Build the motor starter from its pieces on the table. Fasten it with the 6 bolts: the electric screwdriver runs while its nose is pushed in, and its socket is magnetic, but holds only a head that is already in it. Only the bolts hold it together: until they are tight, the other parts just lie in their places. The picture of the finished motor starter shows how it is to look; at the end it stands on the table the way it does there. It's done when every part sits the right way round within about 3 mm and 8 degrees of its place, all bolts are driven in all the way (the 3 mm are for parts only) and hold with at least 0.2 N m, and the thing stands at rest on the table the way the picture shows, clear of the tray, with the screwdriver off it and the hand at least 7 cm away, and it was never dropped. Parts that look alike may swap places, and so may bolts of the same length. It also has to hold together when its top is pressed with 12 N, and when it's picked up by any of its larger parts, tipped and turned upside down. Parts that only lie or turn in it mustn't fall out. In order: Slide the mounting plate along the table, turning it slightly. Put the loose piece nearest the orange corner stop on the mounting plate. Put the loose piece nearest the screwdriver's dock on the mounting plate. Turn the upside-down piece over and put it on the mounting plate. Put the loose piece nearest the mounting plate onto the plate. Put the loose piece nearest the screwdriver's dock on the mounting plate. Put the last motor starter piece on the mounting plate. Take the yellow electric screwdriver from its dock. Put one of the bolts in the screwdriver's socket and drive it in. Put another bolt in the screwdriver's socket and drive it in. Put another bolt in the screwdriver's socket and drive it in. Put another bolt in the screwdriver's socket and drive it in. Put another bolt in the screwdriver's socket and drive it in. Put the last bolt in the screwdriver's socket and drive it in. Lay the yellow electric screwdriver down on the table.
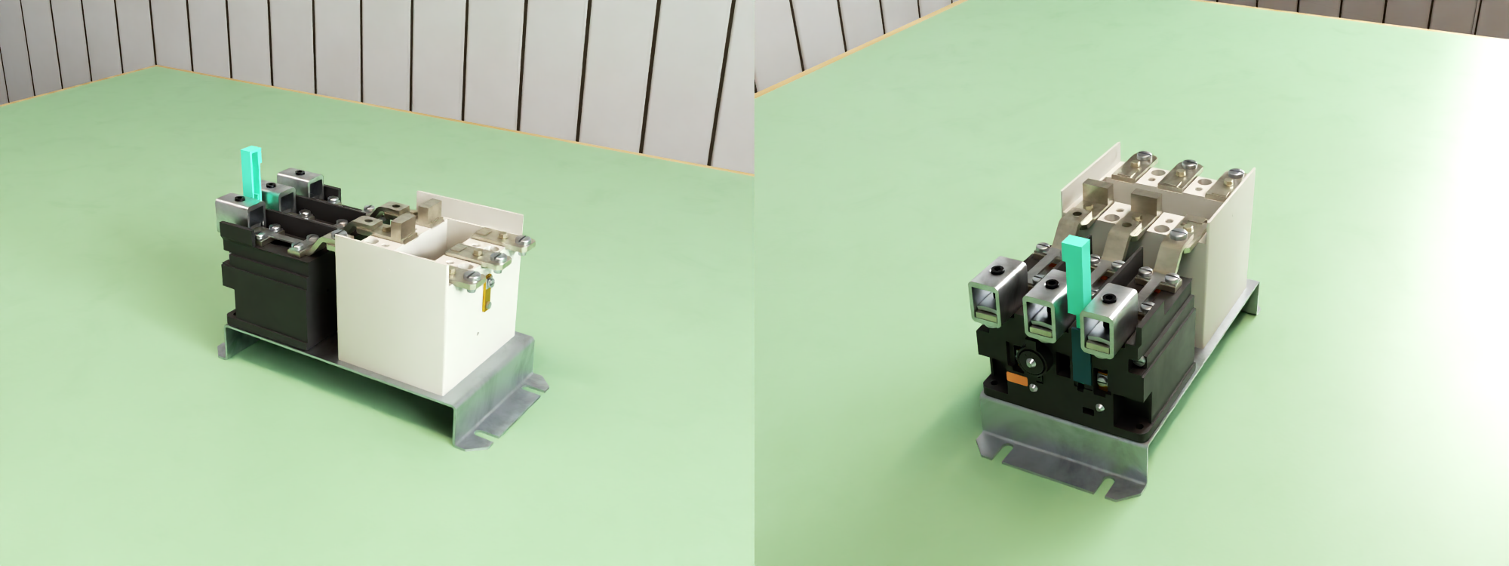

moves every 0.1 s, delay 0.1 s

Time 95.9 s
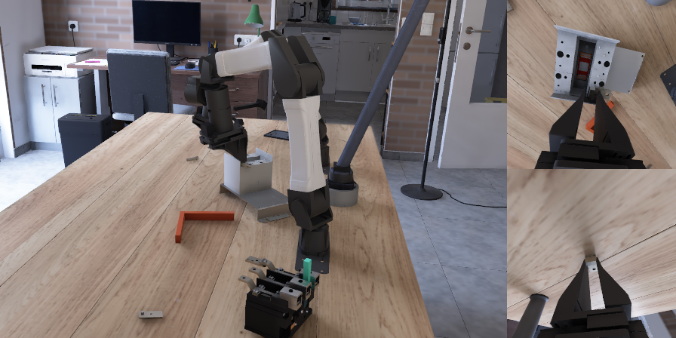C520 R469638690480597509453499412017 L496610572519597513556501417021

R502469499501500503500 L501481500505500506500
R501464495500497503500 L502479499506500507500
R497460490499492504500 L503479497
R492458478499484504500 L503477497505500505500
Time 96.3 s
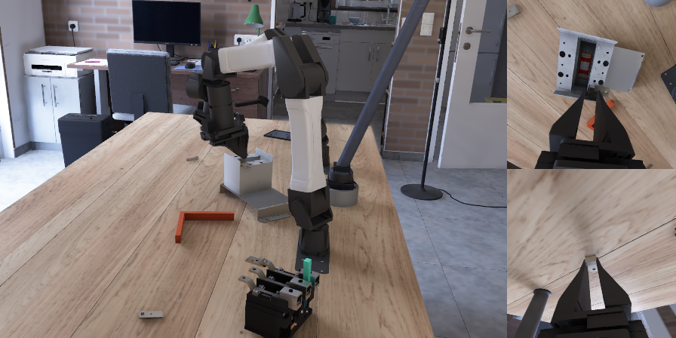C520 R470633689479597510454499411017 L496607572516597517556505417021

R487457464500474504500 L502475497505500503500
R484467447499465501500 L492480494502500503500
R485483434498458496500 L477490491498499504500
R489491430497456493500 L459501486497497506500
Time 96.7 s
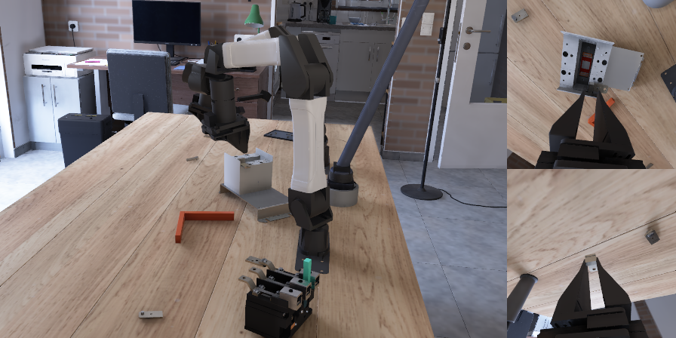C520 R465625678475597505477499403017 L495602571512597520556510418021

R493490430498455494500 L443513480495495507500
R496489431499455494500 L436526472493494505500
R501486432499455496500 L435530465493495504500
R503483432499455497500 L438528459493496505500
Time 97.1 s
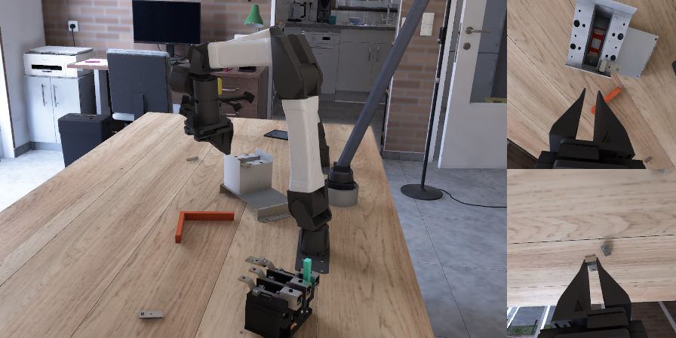C520 R461621658477597496518500402017 L480607565509598516562507422021

R505483431499455498500 L442526453494498504500
R509484432499455497500 L452524447493500502500
R513485433500455497500 L462523442493502497500
R518486433500455497500 L469522438493504495500
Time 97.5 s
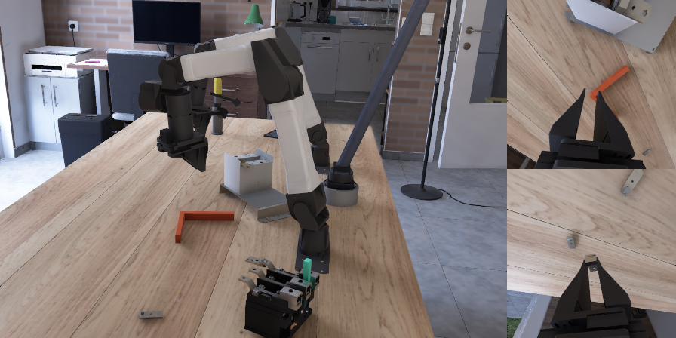C520 R461615640478597488552501415017 L468613553509599511566503425021

R522487434500456497500 L473520435494507495505
R526487435500456497500 L477517432495509495500
R528487437500456497500 L481513430496511495504
R531488439500456497500 L484510429498513495500
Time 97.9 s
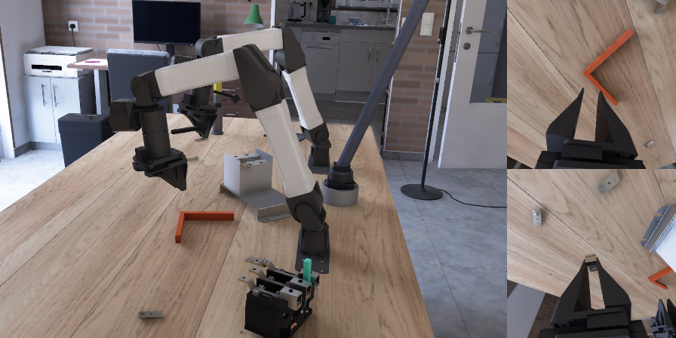C520 R466610617484597480585503447017 L458619533513599507566497425025

R535489441500456496500 L486508428499515496500
R538491442501457496500 L488506427500517497500
R541493442501457496500 L489505427501518499504
R544494444501457497500 L489505426501519500500
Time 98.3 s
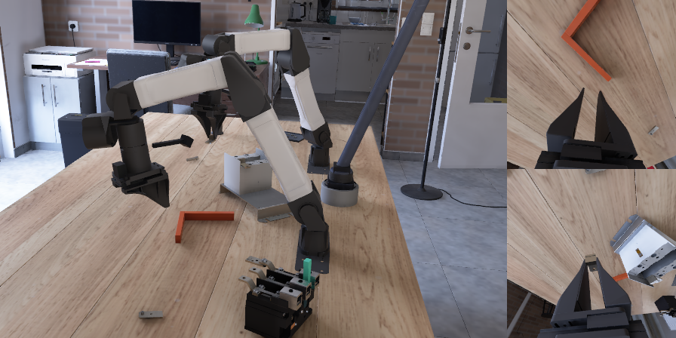C520 R475606599492597475599504484017 L452621513514599507559497419025

R547494446500457497500 L490505426501519502506
R549494450500458497500 L489506425500519503500
R551493452500458497500 L488508424498519505500
R551495454500460497500 L489509422497518506500
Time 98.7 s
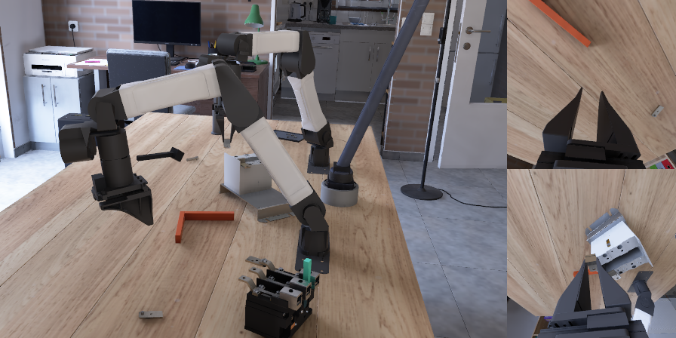C520 R486603585500596474598505518017 L447622495510599507550501413031

R551497456499462498500 L491509419496518507504
R544506462499468498500 L496509418496517506500
R534518471500476497500 L503508418496517505500
R521524482501484497500 L512508423497516502500
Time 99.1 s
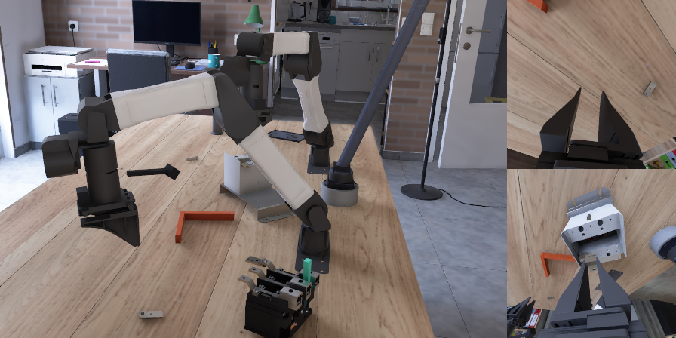C520 R500601571508596473585507552017 L446623471503600504538503408035

R512527491 L522508429499516498503
R506526495 L526510433499514497500
R502521494500497498500 L529512436499513496500
R501515493499497498500 L529516443500510495500
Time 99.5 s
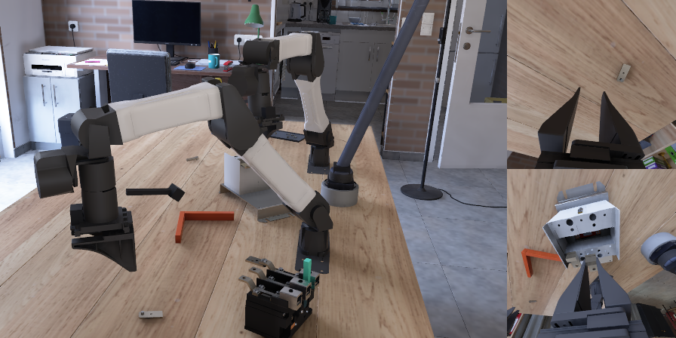C520 R504607571512597477582503557017 L451624452502600502530502405038

L525522453502508494500
R500509493 L518529467503506494500
L511536482504505494500
L507534492
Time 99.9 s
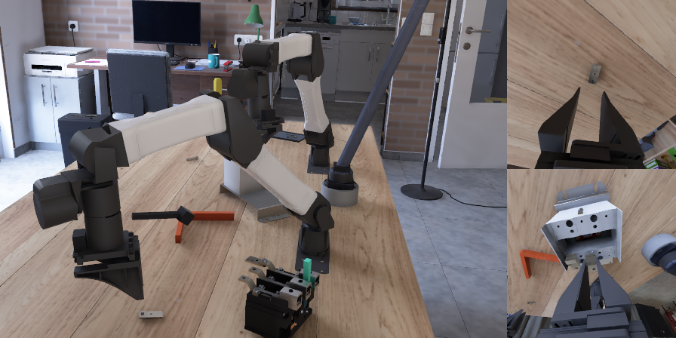C520 R503607570512597477581503558017 L456629441504600503526502404038

L504526497
L502520498502503497500
L502516498501502498500
R500504496499499499500 L500508498
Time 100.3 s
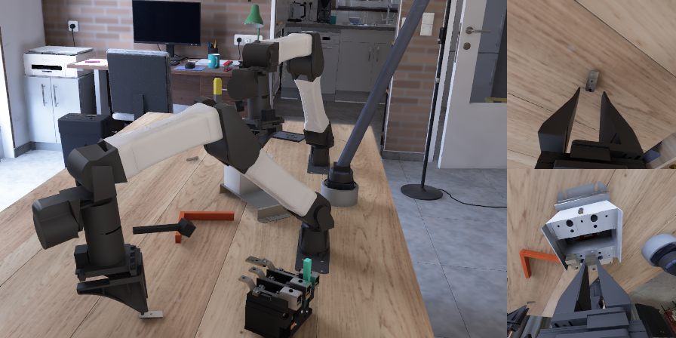C520 R503607570512597477581503558017 L457633440507600506524504403038

R499497499498501501500 L498499499499501501500
R498493501 L497495500
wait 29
R497494501499499503500
R495494502500498505500
R496494502500498504500
R498494500499499502500
R499494500498500501500
R500494500
hold
hold
hold
hold
hold
hold
hold
hold
hold
hold
hold
hold
hold
hold
hold
hold
hold
hold
hold
hold
R500496500499500501500
R500504500501500499500
R500513500503500498500
R499516499504500498500
R499518499505500498500
R500520501506500497500
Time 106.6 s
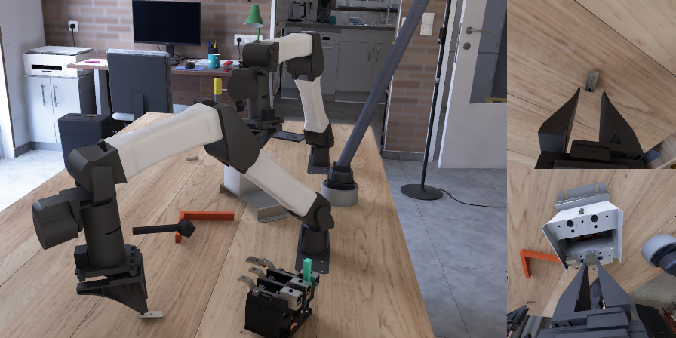C520 R503607571512597477581504558017 L457633441507600506524504403038

R500519502506501497500
R501514503
R501511503
R500505503502501499500
R500499502500501500500
R500497502
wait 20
R501498502500500500500
R500494502499500501500
R500490501497500502515
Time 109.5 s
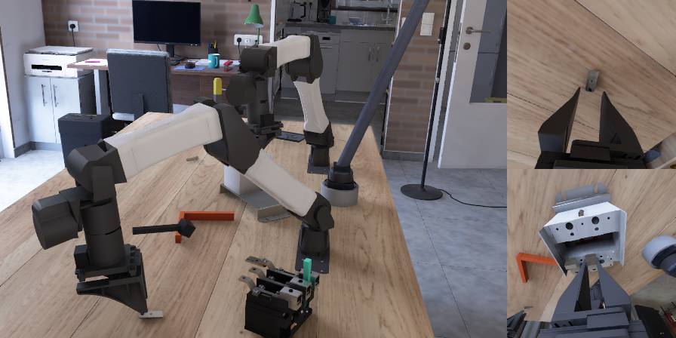C520 R503610570513597480581501558017 L457633441507600506524504403038

R500489501497500502510
hold
hold
hold
hold
hold
hold
hold
hold
hold
hold
hold
hold
hold
hold
hold
R500489501
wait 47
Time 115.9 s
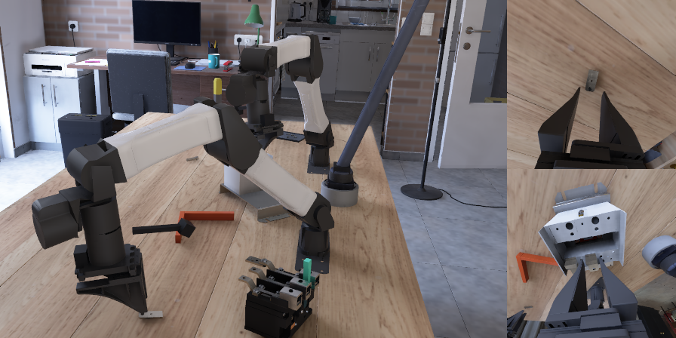C520 R503610570513597479581501558027 L457633441507600506524504403038

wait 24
L498498498498500501503
L495503498496500501500
L494508498495500501494
L494513499496500500500
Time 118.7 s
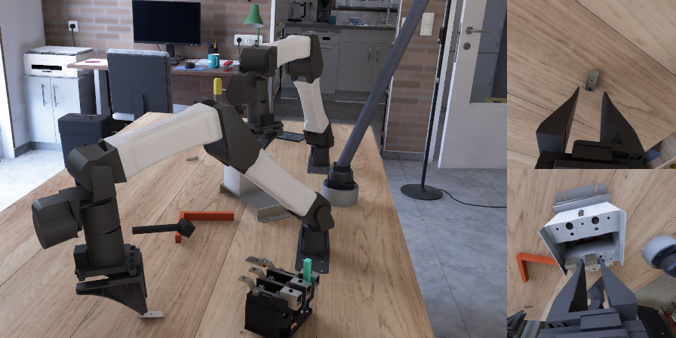C520 R503610570513597479581501558027 L456634440506600505524503403035

L496516501
L496514501497500499500
L497512501
L497509500
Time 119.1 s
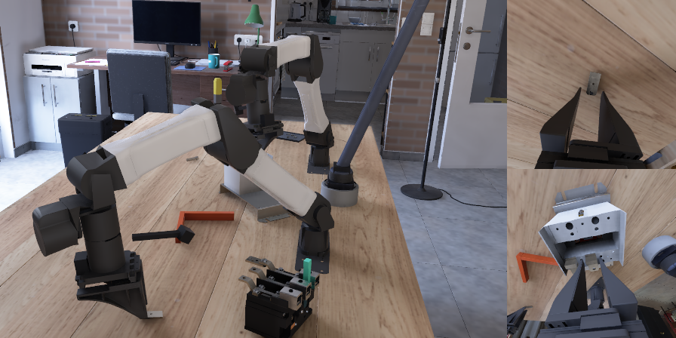C520 R503610570513597479581502558027 L456637441507600505524503403035

hold
hold
hold
L499502500498500500500
L499501500499500500500
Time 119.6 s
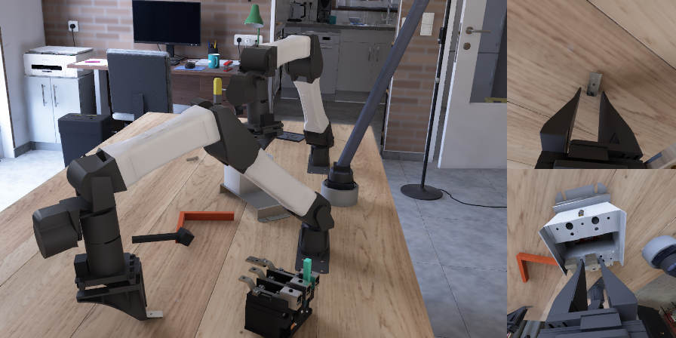C520 R503610570513597479581502558027 L456638441507600504524503403035

hold
L499500500
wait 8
L500505501500500499500
L501512502502500497500
L501517503
L500520503503500497500
L499520503
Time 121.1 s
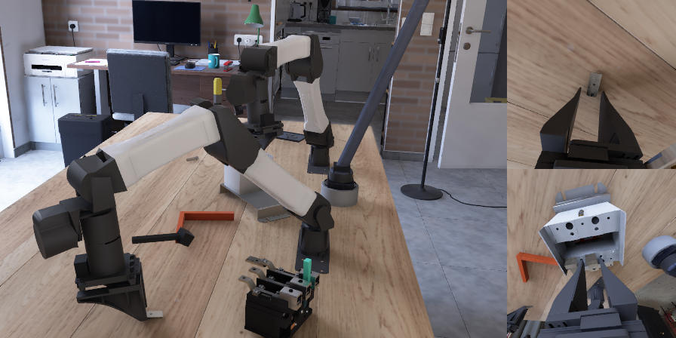C520 R503610570513597479581502558027 L456639441508600505524503403035

L499518502
L498509501501500500500
L498500499499500501500
L498496499
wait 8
L497497499499500502465
hold
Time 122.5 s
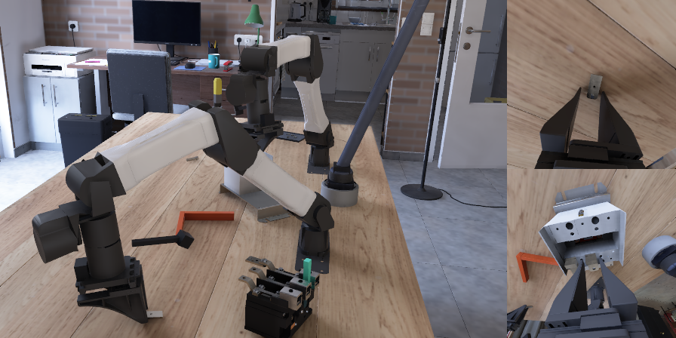C520 R503610570513597479581502558027 L457639441508600506524503403034

hold
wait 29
R500487501496500502500 L498497499
R501478502494500504500 L499497500499500501500
R501471502492500505500 L500492500
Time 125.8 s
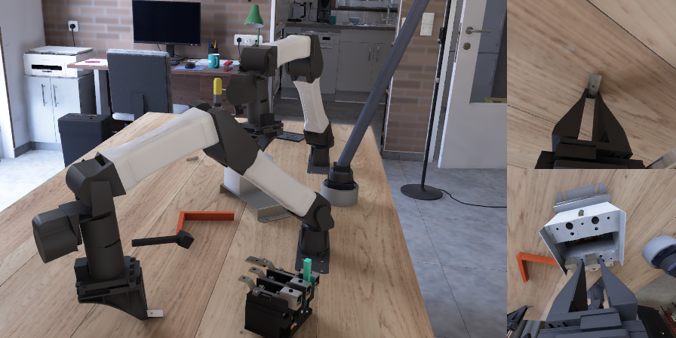C520 R503609570513597479581502558027 L457639441508600505524503403017

R501469503492500505500 L500479500498500502500
R501472503493500504500 L500470500498500503500
R502479504495500503500 L501468501498501503500
R501481504496500502500 L498464503499502504500
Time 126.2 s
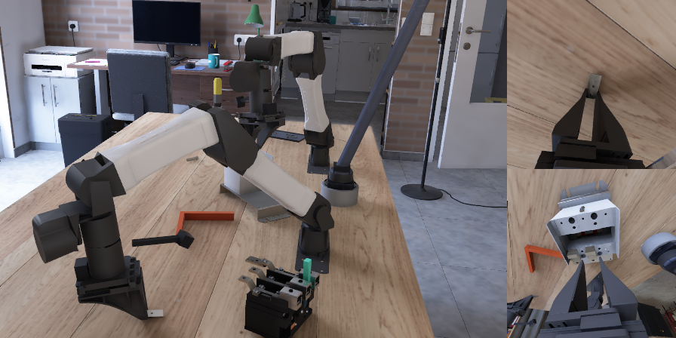C520 R503603571509596474581508558027 L457639442509599506524504403017

R498477503495500503500 L489458507500505509500
R493467495489499505500 L479455514502510514500
R486453476478496509500 L470455527504517519500
R479441460467493512500 L462456542506524522500
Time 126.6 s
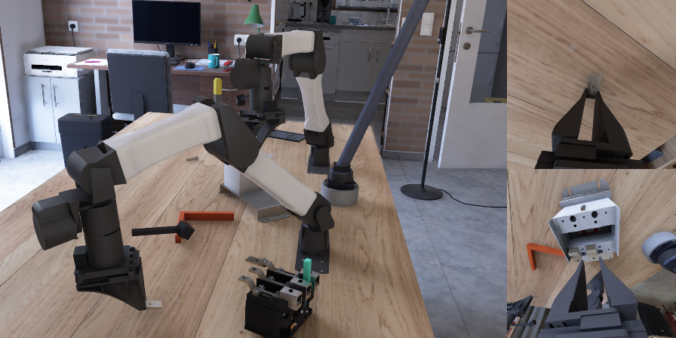C520 R502601571508596472581510557027 L455633442505600506521505402017

R475435449460491515500 L457457557508529524500
R472431444456489518503 L458459567510533525500
R471425444454488520500 L462463571511534524500
R471420448454488522504 L466465571511534525500
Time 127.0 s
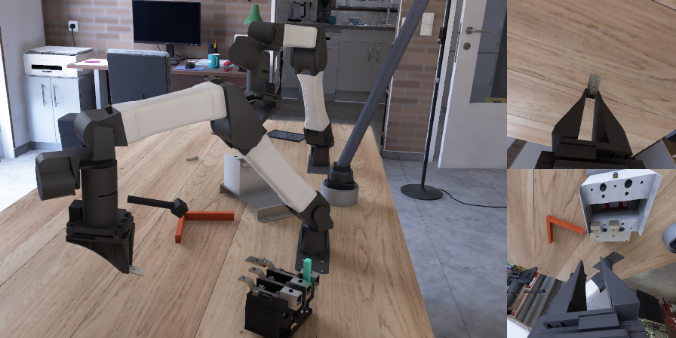C520 R495587559499582443575539554030 L444622459488598515491514401017

R471416456455488524500 L469465570511534526500
R471412462456488525504 L474464570511534527500
R470407468457489528500 L478462571511534528500
R470402474457489530504 L481461573511534528500
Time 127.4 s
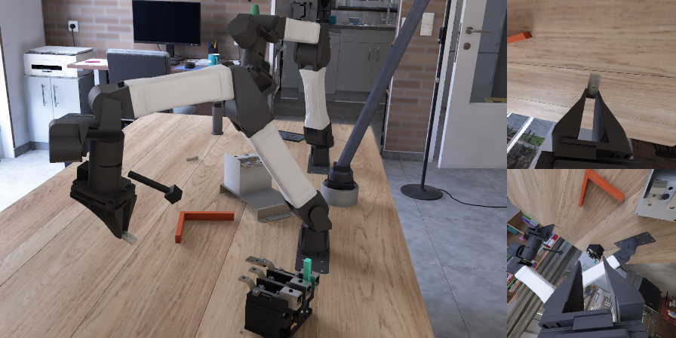C520 R486569549490557418561568540038 L439615479477593531460520411017

R472398481457489533500 L484461575511534529500
R475398489458489536504 L487462575511534529500
R477400497459489540500 L492462575512534529500
R475413501461490541504 L497462574512534529500
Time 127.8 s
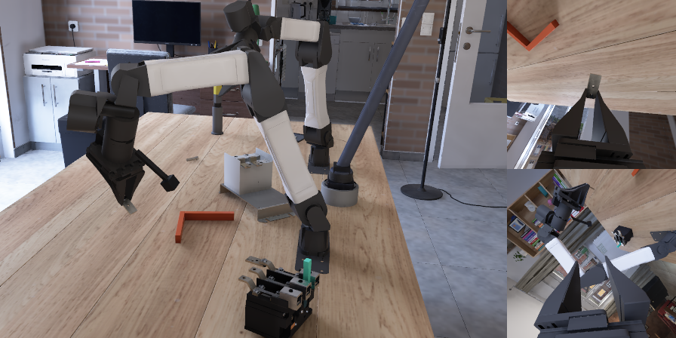C520 R476549545485524404538591517046 L437606499471583547431516429017

R468444499467490540500 L501462574513534529500
R464472500472491539503 L506461574513534529500
R465493504477492539500 L511460573514533530500
R467515507481493537504 L515460571514533530500
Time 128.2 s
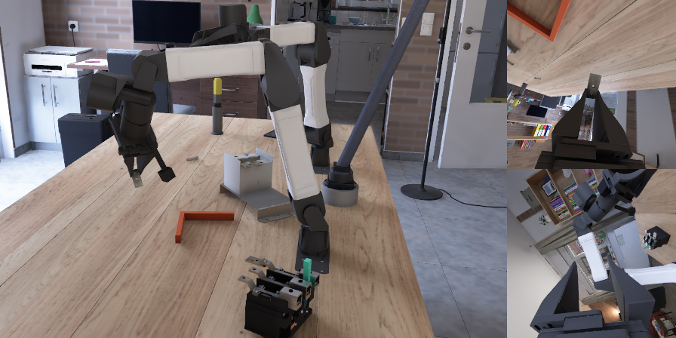C520 R466537547487493401506599492053 L440598519472571564411506454017

R473535512486494534500 L520460568515532530500
R481544516488494532504 L523461565515531529500
R490548519490494530500 L527463562515530527500
R497552520491494528500 L528467556514527524500
